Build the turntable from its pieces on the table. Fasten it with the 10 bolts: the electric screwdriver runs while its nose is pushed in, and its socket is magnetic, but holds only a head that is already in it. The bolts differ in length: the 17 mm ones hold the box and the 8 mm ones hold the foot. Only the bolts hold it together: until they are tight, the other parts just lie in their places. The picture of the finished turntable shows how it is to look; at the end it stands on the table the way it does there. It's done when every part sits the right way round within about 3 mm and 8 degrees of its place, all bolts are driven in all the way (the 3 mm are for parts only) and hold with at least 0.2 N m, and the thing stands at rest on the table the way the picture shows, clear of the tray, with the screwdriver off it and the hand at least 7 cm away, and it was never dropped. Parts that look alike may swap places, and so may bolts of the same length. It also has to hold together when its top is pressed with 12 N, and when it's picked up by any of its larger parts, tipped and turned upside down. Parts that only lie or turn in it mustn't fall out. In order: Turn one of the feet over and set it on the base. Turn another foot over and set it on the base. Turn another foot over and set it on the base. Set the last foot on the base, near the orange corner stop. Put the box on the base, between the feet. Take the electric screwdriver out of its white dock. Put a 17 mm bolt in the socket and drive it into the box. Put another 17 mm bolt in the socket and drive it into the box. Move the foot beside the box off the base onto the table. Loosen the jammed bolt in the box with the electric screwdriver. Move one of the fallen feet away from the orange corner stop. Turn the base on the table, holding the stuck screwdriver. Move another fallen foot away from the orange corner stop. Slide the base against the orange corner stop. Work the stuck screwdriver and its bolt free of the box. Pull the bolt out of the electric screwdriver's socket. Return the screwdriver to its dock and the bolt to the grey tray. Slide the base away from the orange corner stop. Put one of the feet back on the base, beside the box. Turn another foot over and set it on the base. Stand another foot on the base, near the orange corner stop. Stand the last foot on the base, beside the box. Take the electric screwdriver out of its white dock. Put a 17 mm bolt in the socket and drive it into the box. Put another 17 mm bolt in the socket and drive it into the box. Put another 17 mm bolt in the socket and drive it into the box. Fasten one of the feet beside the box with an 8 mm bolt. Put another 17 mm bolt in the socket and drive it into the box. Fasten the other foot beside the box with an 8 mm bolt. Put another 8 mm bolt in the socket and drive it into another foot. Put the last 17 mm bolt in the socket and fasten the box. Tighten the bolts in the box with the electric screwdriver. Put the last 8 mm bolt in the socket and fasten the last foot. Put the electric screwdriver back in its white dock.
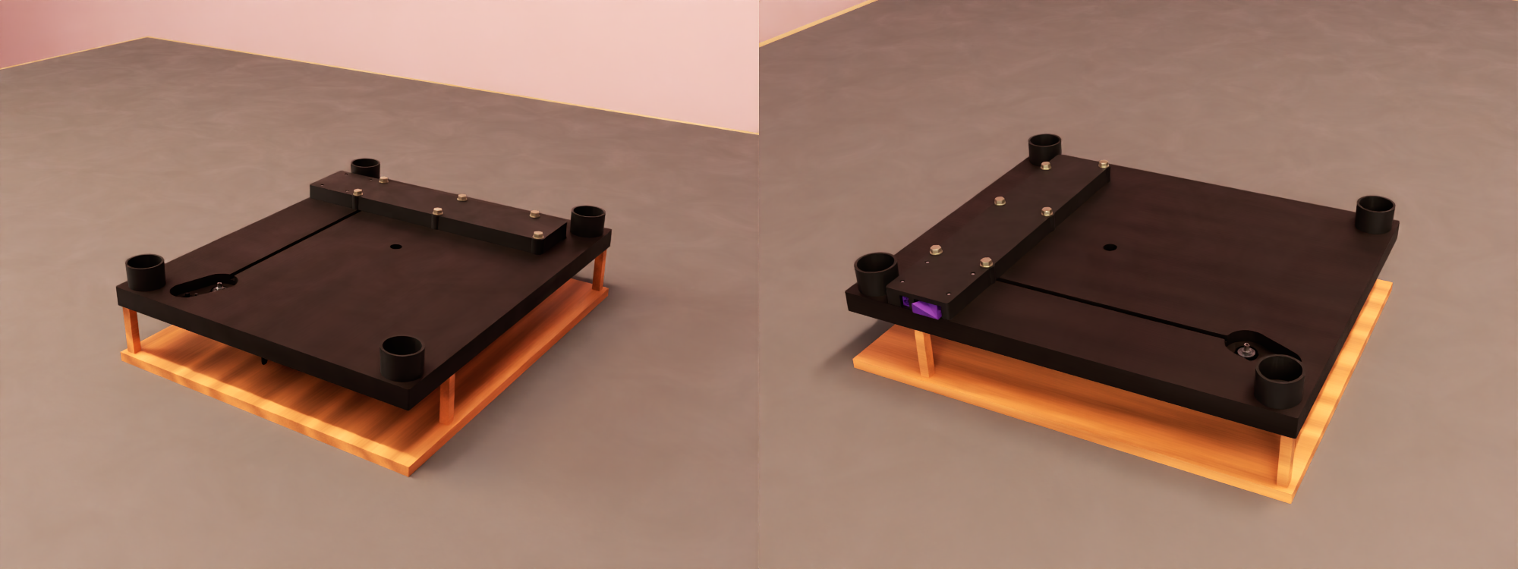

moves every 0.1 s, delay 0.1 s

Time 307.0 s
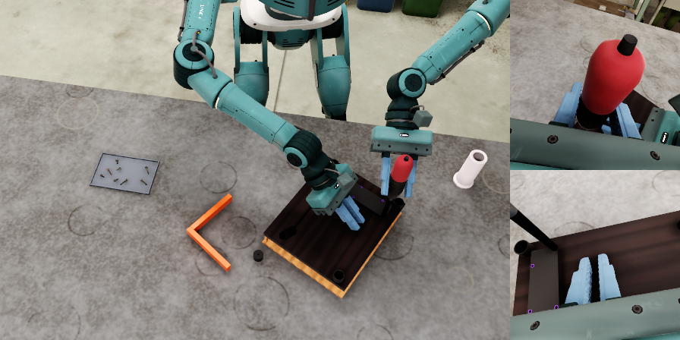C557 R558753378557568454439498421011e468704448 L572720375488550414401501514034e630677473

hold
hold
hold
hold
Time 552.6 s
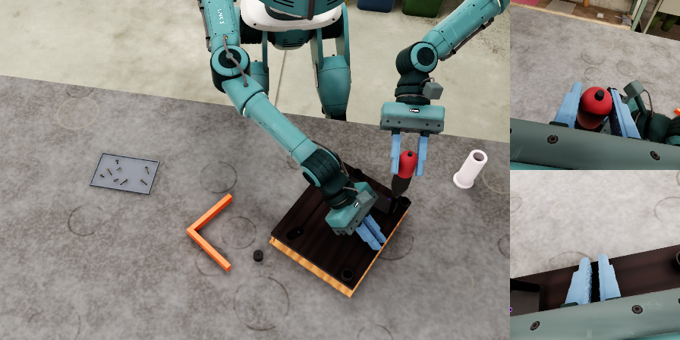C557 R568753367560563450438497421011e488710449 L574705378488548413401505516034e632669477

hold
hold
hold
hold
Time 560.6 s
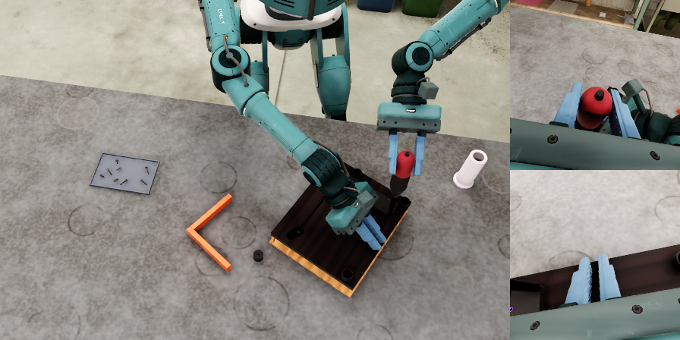C557 R568753367559564451438497421011e488710449 L572705378490548413401508515034e630668477

hold
hold
hold
hold
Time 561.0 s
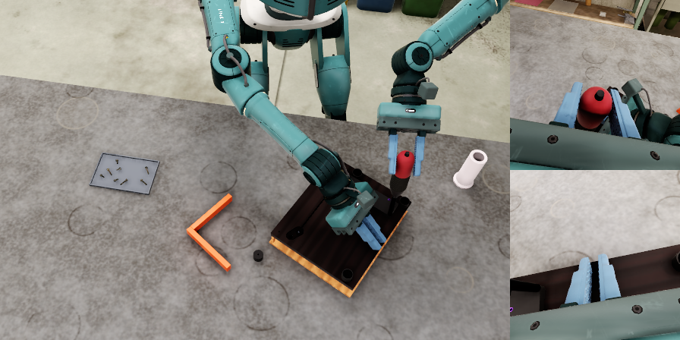C557 R568753367559564451438497421011e488710449 L572705378490549413401508515034e630668477

hold
hold
hold
hold
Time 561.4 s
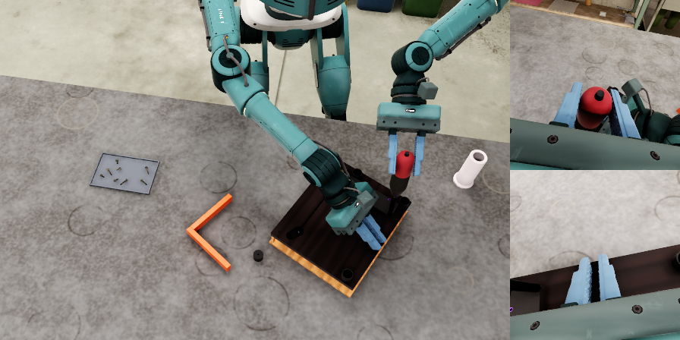C557 R568753367559564451438497421011e488710449 L572705378490549413401508515034e630668477

hold
L494501499
hold
L493501499
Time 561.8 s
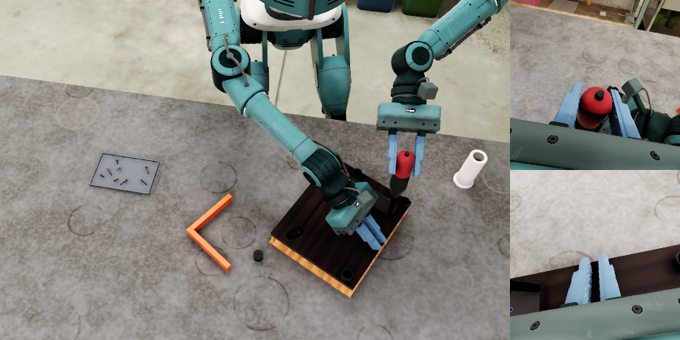C557 R568753367559564451438497421011e488710449 L572705378490549413401508515034e630668477

L492501500501501499500
L491501500502501499500
L491501500
L491501500
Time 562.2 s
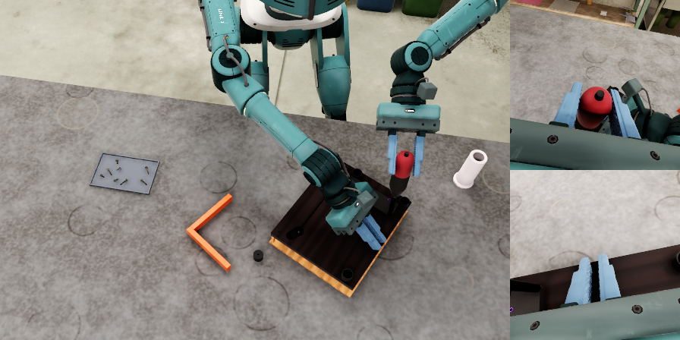C557 R568753367559564451438497421011e488710449 L572705378491549413401508515034e630668476

hold
hold
hold
hold
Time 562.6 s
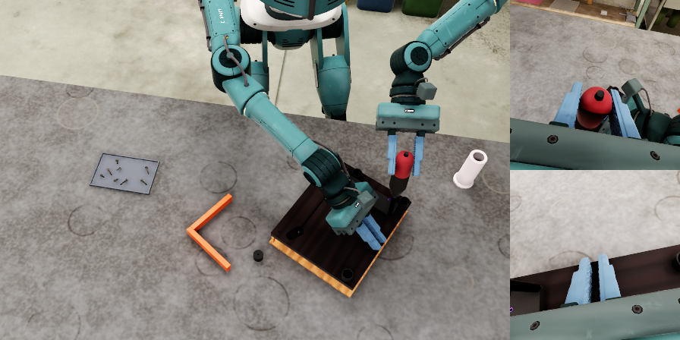C557 R568753367559564451438497421011e488710449 L572705378491550414401508515034e630667476

hold
hold
hold
hold
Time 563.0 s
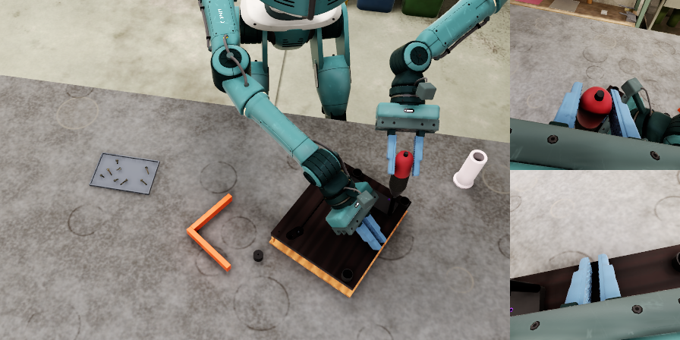C557 R568753367559564451438497421011e488710449 L572705378491550414402509515034e629667476

hold
hold
R497525503 L492501499501501500500
R497526502 L491501500
